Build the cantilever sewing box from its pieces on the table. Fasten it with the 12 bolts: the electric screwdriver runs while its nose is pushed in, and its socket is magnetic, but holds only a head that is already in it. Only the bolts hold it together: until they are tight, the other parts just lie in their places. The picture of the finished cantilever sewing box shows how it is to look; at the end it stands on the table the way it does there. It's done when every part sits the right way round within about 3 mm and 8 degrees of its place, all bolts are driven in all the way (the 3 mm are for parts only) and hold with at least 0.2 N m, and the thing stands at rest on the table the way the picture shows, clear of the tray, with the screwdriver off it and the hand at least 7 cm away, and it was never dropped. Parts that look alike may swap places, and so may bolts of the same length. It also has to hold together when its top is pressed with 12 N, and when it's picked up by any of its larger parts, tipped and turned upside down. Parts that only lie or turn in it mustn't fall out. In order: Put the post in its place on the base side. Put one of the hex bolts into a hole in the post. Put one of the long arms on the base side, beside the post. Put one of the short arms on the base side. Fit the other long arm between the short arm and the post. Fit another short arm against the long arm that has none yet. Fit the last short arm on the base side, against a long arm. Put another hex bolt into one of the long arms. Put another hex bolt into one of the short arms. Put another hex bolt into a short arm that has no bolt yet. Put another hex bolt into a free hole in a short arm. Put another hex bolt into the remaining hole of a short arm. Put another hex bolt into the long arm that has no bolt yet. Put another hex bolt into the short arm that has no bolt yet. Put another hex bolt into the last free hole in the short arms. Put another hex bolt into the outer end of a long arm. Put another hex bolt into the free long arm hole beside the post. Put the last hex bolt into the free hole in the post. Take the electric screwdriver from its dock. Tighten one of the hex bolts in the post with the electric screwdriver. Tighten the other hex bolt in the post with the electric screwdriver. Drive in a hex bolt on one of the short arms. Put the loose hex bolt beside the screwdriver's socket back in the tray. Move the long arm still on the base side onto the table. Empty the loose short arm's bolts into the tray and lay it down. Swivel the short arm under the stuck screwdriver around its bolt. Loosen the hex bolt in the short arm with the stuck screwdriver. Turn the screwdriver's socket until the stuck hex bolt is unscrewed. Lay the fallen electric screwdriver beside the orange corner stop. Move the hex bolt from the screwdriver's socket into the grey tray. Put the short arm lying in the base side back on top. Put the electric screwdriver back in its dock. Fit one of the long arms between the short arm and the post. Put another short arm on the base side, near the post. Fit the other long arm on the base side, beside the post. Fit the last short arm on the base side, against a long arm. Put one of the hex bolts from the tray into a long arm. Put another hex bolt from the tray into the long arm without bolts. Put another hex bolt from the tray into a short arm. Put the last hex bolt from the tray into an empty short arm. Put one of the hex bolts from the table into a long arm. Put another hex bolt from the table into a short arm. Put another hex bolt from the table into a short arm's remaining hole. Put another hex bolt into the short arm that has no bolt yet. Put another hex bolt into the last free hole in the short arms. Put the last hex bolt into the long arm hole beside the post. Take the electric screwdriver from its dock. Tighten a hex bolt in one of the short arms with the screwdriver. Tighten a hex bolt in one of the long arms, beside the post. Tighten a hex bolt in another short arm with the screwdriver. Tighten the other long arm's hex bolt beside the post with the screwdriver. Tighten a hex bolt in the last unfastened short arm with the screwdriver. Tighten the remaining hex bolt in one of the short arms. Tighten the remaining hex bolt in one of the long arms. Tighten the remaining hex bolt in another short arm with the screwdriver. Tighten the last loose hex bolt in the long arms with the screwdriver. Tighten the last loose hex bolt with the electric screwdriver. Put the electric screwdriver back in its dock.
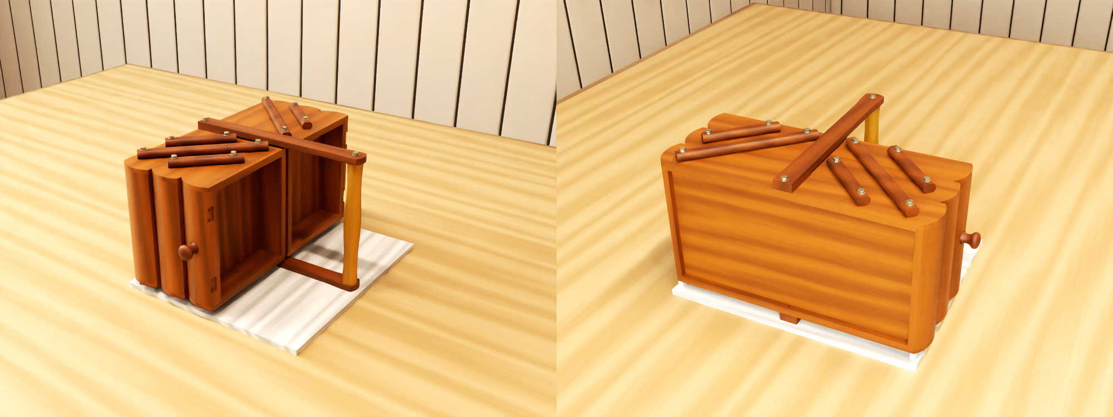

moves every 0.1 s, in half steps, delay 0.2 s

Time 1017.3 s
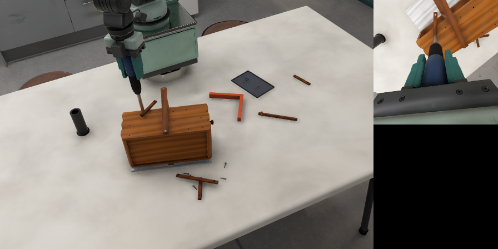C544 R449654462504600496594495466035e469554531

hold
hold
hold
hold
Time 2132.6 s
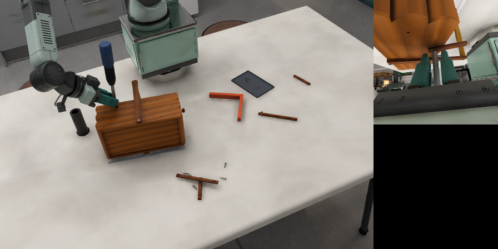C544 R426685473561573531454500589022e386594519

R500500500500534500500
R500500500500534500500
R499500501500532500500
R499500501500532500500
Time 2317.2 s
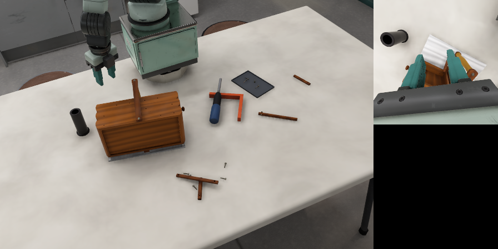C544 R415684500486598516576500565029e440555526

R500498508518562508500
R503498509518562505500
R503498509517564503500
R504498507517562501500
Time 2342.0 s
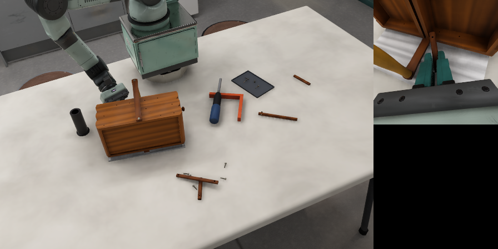C544 R429724491553556436423500436011e385613509

R474488510
R474490510
R473490512
R473490512
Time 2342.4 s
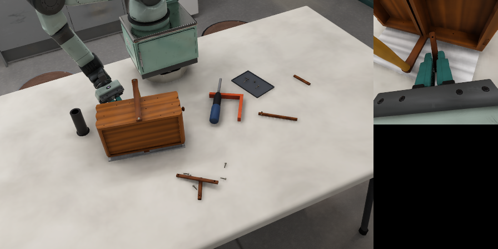C544 R424721493553556436423500436011e383610512

R476484509
R478476509
R483464508
R489456505
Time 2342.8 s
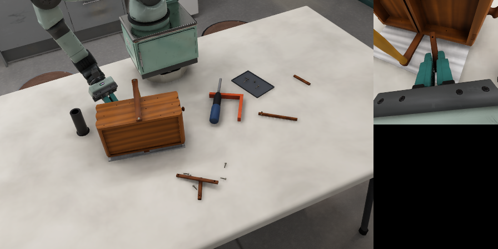C544 R419718495553556436423500436011e382605516

R491452503
R493452501
R494452503
R493452504
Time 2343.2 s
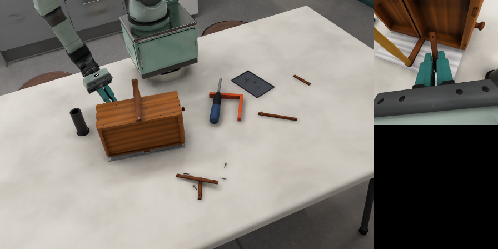C544 R416707496553556436423500436011e386594519

R493458504
R494470503
R499484501
R500494500
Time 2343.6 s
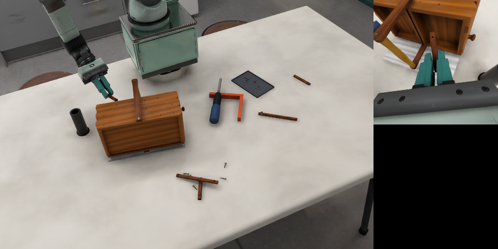C544 R415699497553556436423500436011e389585522

hold
hold
Re507500490
hold
R500500500
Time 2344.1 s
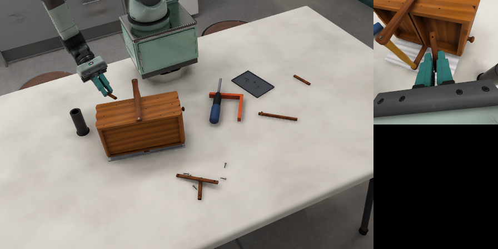C544 R415698497553556436423500436011e390585522

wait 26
R500488500
R500470500
R503452489501482501500
R509440475504460504500
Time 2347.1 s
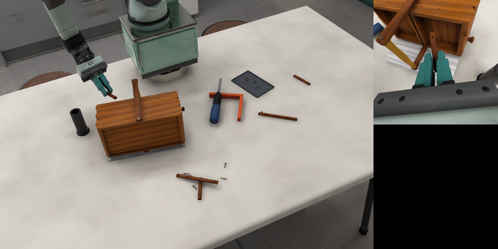C544 R415696497553556436423500436011e392582523

R514444465505444506500
R514454462504438507500
R511464462504436507500
R511472462503434509500
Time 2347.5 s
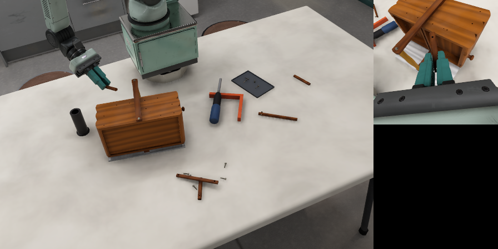C544 R417684491568559457447500415011e405572520

R510480464503434509500
R510486464501434510500
R508490462498434510500
R504496463498436510500
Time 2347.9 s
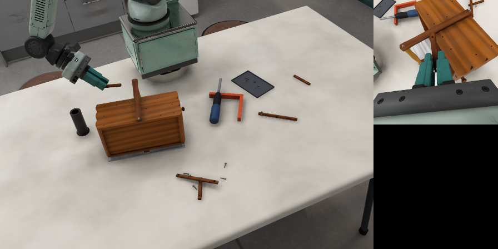C544 R419678483576565496495499400011e414574512

R504500461498434510500
R504506463497436508500
R503514465496438507500
R501522463496438507500
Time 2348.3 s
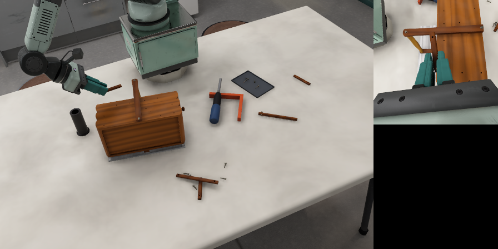C544 R420677475564571530543499410011e420581502

R500528467496446507500
R498530472496456504500
R499530482496472501500
R499528493
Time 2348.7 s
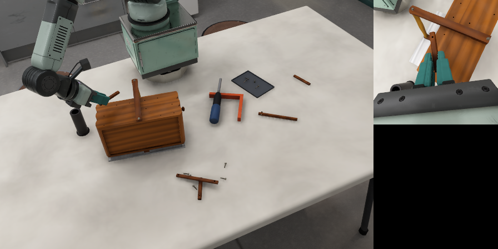C544 R421682467542575551577500437011e426590494

R500518497
R500506500
hold
hold
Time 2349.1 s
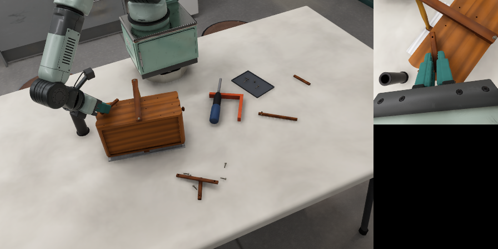C544 R421687465538575554582499443011e426593492

hold
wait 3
R500504500501500501500
R500508500
R500510500
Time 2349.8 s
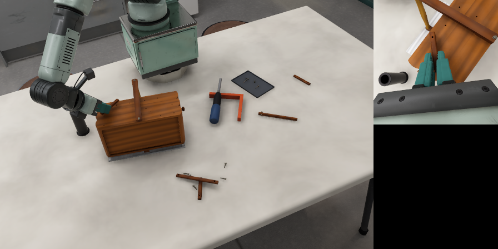C544 R421687465538575554582500443011e426593492

R499510499
R499510499
R500510500
R500500500
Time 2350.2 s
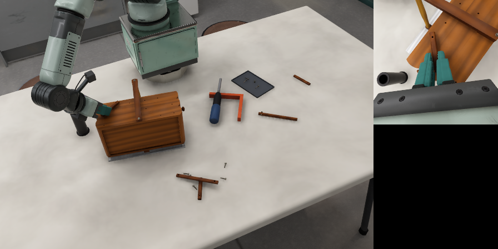C544 R420689465538575554582500443011e426594491

hold
hold
hold
hold
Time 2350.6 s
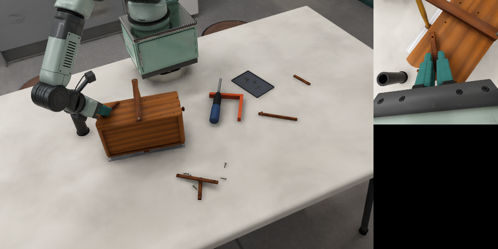C544 R420689465538575554582500443011e426594491

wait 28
R500500500500500500514
R500500500500500500504
hold
hold
hold
R500486500
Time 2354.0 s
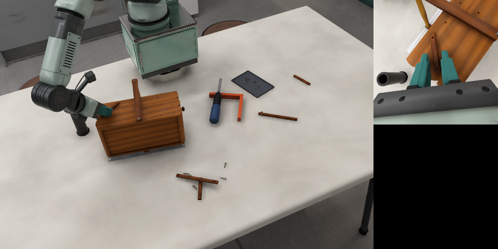C544 R420689465537575554582500443015e426594491

R503466500
R525456507496496504500
R555454515488492508540
R580462510484488509540
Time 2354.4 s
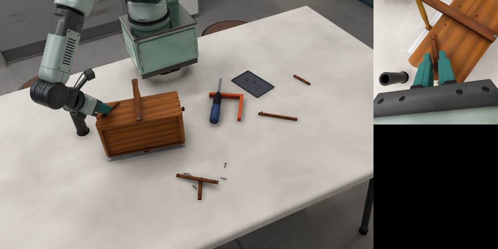C544 R421685466537576554582500443015e428589494

R591476500481486512540
R600490499481486512540
R605498504480486511528
R603500511480486511500
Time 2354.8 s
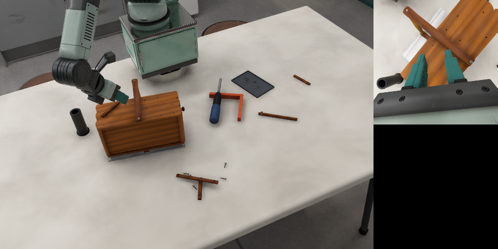C544 R439678467526585546587500451049e442575501

R597502516481488509500
R601502523481488506500
R598502529481488506500
R594502536483490508500
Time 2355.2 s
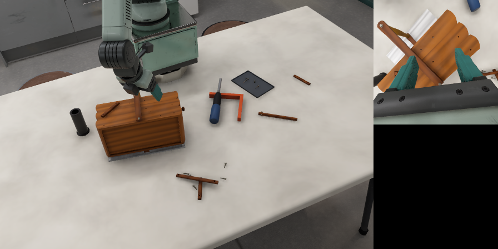C544 R461678470515592535592500460070e456566509

R596502541481490506500
R589508545483488505500
R587518550483488505500
R579534552483490505500
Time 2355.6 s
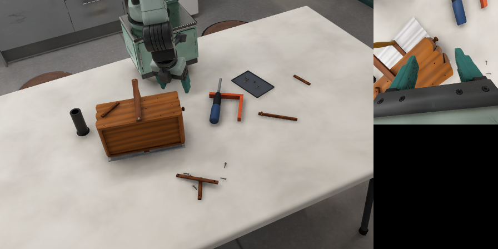C544 R482679479508597523595500468070e467560519

R576546555483490505500
R568554555484490504500
R559556554484490504500
R548548548486492502500
